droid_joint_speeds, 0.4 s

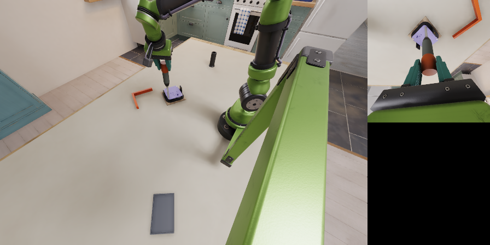R joints -26 9 -7 103 -47 80 69, 391 44 994, 18 -36 -92, 90 43 0, 37. Camera 21 439 1297, 33 -49 -81, -83 -56 0

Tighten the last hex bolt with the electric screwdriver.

[0.00, 0.01, 0.00, 0.05, 0.01, -0.06, 0.05, 0.72]
